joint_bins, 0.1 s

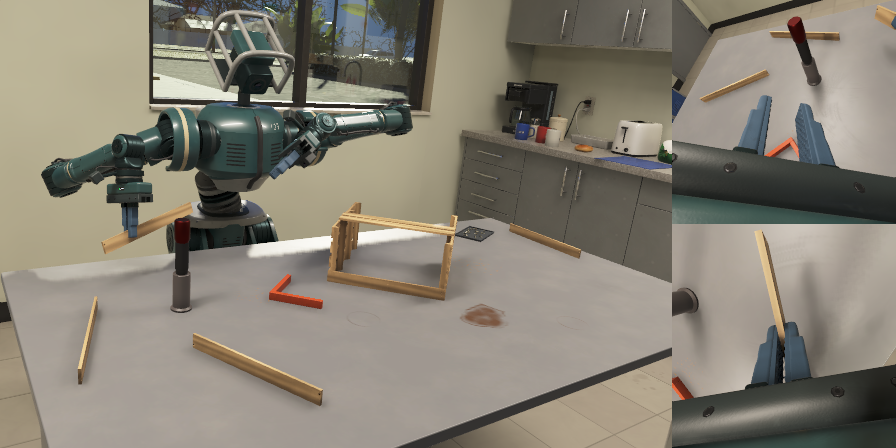R joints -31 63 48 138 -107 103 88, 298 -410 121, 28 -6 -96, -86 -47 -22, 4. L joints 111 32 -96 117 -108 31 5, 436 -86 292, 39 -80 -47, -84 -9 -54, 26. Torso joints 291. Base. Camera 1727 -776 589, -80 54 -28, 54 84 8

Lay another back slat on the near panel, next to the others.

134 127 132 133 146 124 130 1 125 141 127 140 111 125 123 60 127 128 128 128
